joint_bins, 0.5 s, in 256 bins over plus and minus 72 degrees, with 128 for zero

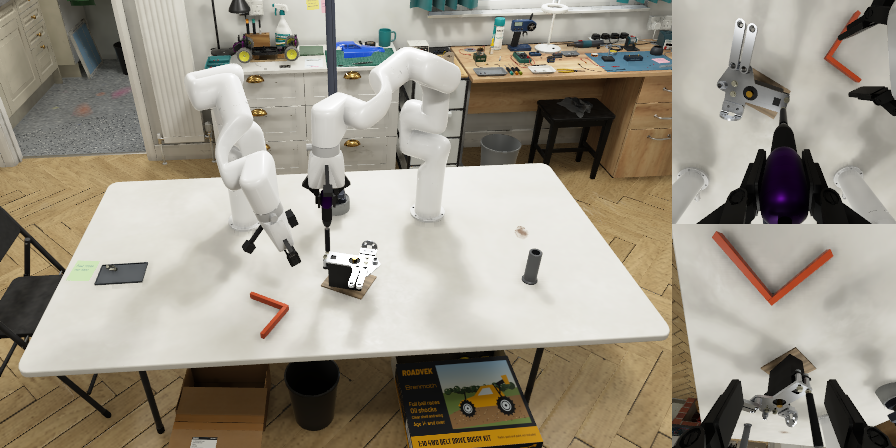R joints -46 6 62 120 14 59 78, 497 -160 955, -10 27 -96, -94 -35 0, 80. L joints 37 5 11 99 0 75 -131, 397 -48 1061, 0 -2 -100, 0 -100 2, 36. Camera 1769 -90 1938, -82 4 -58, 6 100 -2

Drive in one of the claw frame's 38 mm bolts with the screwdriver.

128 128 128 128 128 128 128 228 128 129 128 127 128 128 128 0
